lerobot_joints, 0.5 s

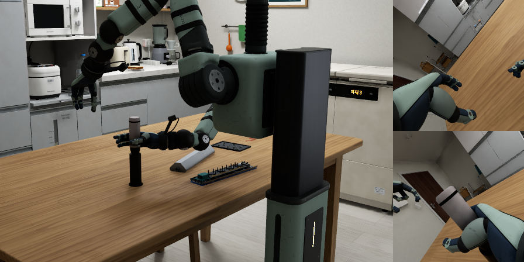R joints 70 14 54 99 -52 26 -28, 444 158 922, -1 100 1, 100 1 -1, 57, tips 13 11 104, 17 86 105, 3 74 105, -10 71 102. L joints 161 -9 -32 125 -31 -4 -9, 469 292 1048, 0 0 -100, -100 -1 0, 55, tips 13 -6 104, 20 -73 105, 6 -73 105, -9 -34 55. Torso joints 714. Base. Camera -766 1222 1326, 63 -74 -23, -76 -65 1
{"right_j1.pos": 70.3, "right_j2.pos": 14.3, "right_j3.pos": 53.7, "right_j4.pos": 99.4, "right_j5.pos": -51.5, "right_j6.pos": 26.2, "right_j7.pos": -27.6, "right_grip.pos": 70, "right_thumb_x.pos": 12.6, "right_thumb_y.pos": 10.8, "right_thumb_z.pos": 104.3, "right_index_x.pos": 17.4, "right_index_y.pos": 86.2, "right_index_z.pos": 105.2, "right_middle_x.pos": 3.2, "right_middle_y.pos": 74.0, "right_middle_z.pos": 105.1, "right_ring_x.pos": -10.0, "right_ring_y.pos": 70.6, "right_ring_z.pos": 101.8, "left_j1.pos": 160.6, "left_j2.pos": -9.0, "left_j3.pos": -32.3, "left_j4.pos": 124.6, "left_j5.pos": -31.1, "left_j6.pos": -4.3, "left_j7.pos": -9.3, "left_grip.pos": 69, "left_thumb_x.pos": 13.0, "left_thumb_y.pos": -5.5, "left_thumb_z.pos": 104.5, "left_index_x.pos": 20.1, "left_index_y.pos": -73.4, "left_index_z.pos": 105.2, "left_middle_x.pos": 5.6, "left_middle_y.pos": -73.3, "left_middle_z.pos": 105.0, "left_ring_x.pos": -8.6, "left_ring_y.pos": -33.8, "left_ring_z.pos": 55.5, "t1.pos": 714.2, "forward.pos": 0.0, "left.pos": 0.0, "turn_left.pos": 0.0}

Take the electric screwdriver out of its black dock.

{"right_j1.pos": 70.3, "right_j2.pos": 14.3, "right_j3.pos": 53.7, "right_j4.pos": 99.3, "right_j5.pos": -51.5, "right_j6.pos": 26.2, "right_j7.pos": -27.6, "right_grip.pos": 59, "right_thumb_x.pos": 12.6, "right_thumb_y.pos": 15.2, "right_thumb_z.pos": 104.3, "right_index_x.pos": 17.3, "right_index_y.pos": 87.1, "right_index_z.pos": 105.1, "right_middle_x.pos": 3.2, "right_middle_y.pos": 64.5, "right_middle_z.pos": 105.1, "right_ring_x.pos": -11.0, "right_ring_y.pos": 61.2, "right_ring_z.pos": 101.8, "left_j1.pos": 160.6, "left_j2.pos": -9.0, "left_j3.pos": -32.3, "left_j4.pos": 124.6, "left_j5.pos": -31.1, "left_j6.pos": -4.3, "left_j7.pos": -9.3, "left_grip.pos": 68, "left_thumb_x.pos": 13.0, "left_thumb_y.pos": -5.4, "left_thumb_z.pos": 104.5, "left_index_x.pos": 20.1, "left_index_y.pos": -73.6, "left_index_z.pos": 105.2, "left_middle_x.pos": 5.6, "left_middle_y.pos": -73.5, "left_middle_z.pos": 105.0, "left_ring_x.pos": -8.6, "left_ring_y.pos": -34.0, "left_ring_z.pos": 55.1, "t1.pos": 714.2, "forward.pos": -0.1, "left.pos": -0.1, "turn_left.pos": 0.0}
